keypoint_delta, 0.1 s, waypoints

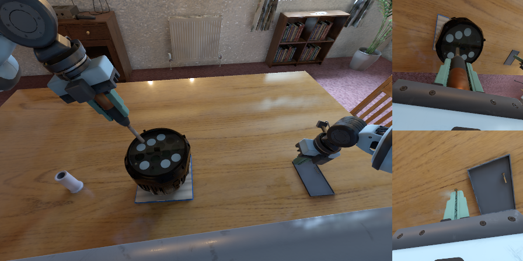R 387 553 327, -13 98 13, 99 14 -5, 2. L -192 275 296, 26 96 5, 96 -27 11, 30. Base. Camera 630, 0 75 66, 100 0 0

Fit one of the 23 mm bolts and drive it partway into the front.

R437459481453481510439483526 L565510487520484502580476510 B500500500
